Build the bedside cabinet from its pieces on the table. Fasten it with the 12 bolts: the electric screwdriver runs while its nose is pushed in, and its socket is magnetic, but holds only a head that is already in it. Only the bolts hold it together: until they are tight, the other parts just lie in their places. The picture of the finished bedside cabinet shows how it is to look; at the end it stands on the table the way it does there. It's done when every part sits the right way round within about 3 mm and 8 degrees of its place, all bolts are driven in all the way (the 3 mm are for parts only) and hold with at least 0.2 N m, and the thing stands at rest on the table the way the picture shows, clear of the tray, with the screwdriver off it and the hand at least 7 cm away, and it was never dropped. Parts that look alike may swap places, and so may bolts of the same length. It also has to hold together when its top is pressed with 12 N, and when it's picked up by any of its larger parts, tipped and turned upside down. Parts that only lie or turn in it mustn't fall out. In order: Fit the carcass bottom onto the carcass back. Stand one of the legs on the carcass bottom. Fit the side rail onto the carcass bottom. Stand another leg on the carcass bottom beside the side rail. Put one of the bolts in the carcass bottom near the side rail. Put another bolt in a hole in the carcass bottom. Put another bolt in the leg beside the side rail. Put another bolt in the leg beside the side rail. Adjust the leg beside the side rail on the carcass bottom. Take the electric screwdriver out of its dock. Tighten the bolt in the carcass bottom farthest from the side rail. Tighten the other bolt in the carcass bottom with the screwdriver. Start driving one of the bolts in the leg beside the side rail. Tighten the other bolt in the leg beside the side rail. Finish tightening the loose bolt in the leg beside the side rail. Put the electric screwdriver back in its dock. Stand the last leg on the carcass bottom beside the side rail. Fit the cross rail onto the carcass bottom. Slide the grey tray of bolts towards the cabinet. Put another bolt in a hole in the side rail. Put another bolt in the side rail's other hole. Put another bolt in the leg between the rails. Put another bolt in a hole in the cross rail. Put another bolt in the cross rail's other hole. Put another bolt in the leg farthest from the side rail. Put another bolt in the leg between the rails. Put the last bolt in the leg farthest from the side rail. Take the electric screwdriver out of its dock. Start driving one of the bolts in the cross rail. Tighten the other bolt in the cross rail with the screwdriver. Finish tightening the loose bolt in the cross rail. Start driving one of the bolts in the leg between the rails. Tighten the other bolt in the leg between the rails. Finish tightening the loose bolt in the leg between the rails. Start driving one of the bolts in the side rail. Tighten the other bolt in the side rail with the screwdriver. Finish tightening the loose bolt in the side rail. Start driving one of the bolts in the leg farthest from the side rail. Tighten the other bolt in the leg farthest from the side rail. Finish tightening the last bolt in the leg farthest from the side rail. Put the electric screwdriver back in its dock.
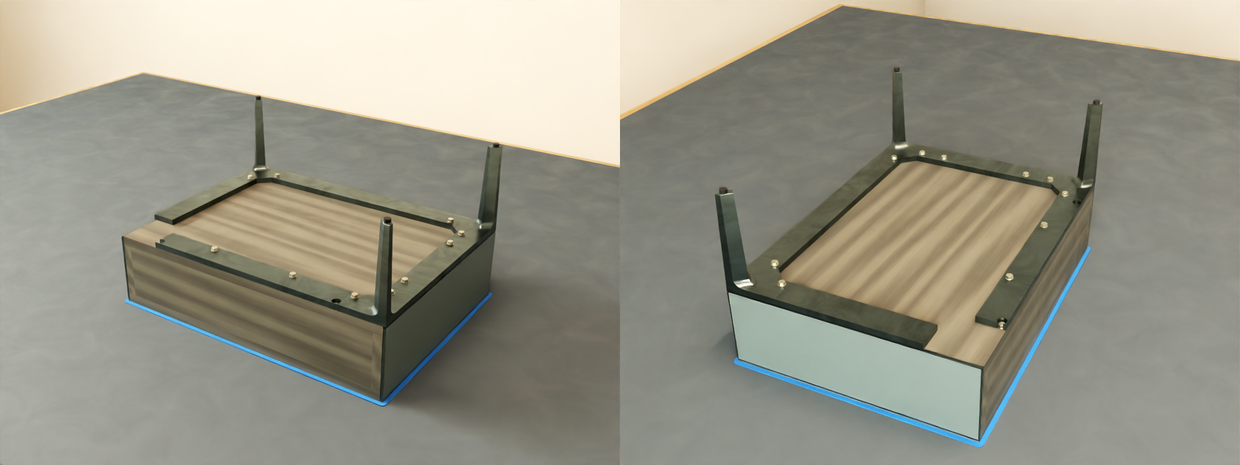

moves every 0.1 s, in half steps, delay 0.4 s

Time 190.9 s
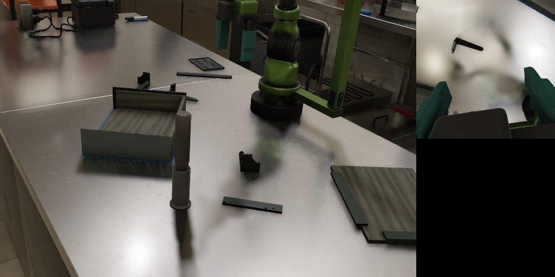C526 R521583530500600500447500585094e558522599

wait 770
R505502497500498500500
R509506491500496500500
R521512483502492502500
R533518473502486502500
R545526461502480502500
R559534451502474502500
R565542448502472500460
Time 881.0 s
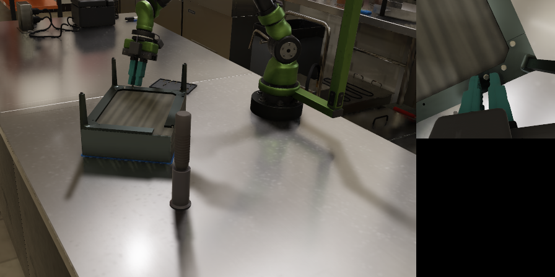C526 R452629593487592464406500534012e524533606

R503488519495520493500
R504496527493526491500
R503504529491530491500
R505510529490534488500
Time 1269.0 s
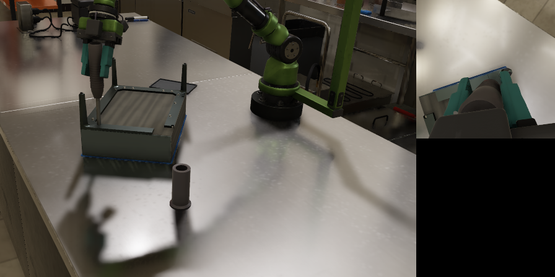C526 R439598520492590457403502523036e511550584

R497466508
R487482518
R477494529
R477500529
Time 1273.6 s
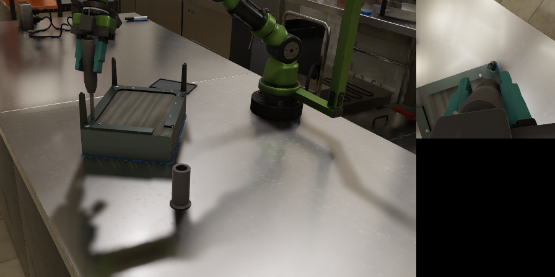C526 R434597526491590457403502523036e508553586

hold
R500514500
hold
R500514500
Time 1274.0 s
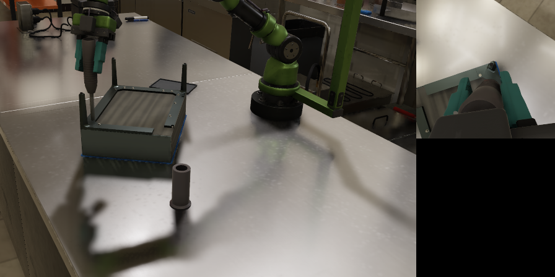C526 R434598526491590457403502523036e508553586

R500514500
R500516500
hold
R500516500
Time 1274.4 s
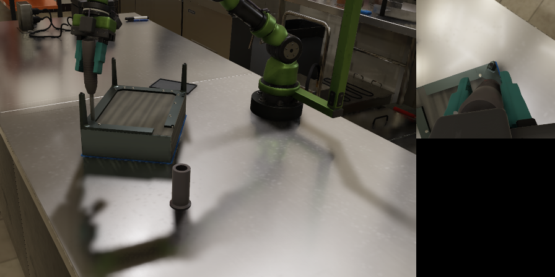C526 R434598526491590457403502523036e508553586

hold
R500518500
hold
hold
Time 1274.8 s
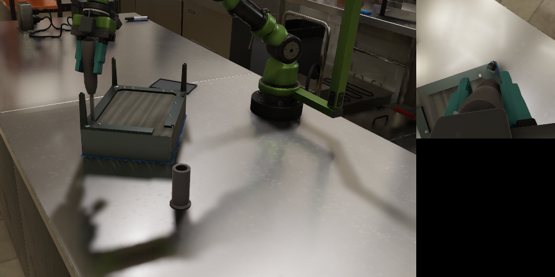C526 R434598526491590457403502523036e508553586

hold
hold
hold
hold
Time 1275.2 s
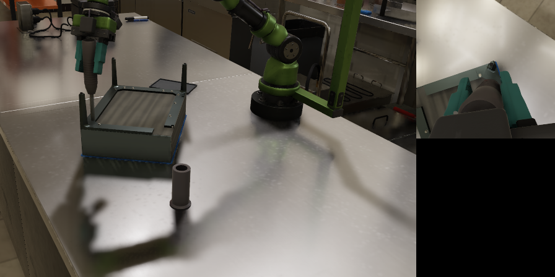C526 R434598526491590457403501523036e508553586

hold
Re493504507
hold
hold
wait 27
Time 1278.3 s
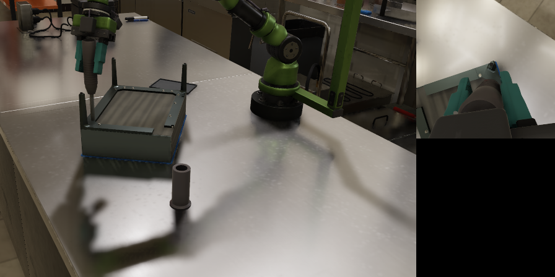C526 R434598526491590457403501523036e507553587

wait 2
R500514500
R500510500
R500502500
R500496500
R502486498
R505476495
R514468486
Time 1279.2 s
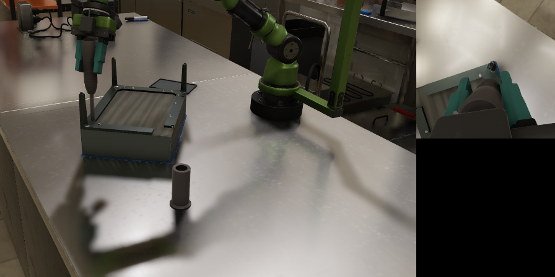C526 R434598526491590457403502523036e507553587

R524476476
R539482460502500500500
R551488449502502498500
R560494441
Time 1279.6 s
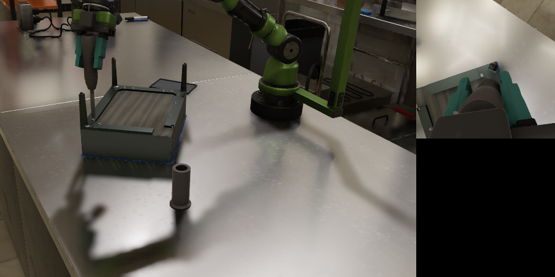C526 R434594526492590458403502523036e507554586

R565496436
R572494433502500498500
R572492433
R570494432
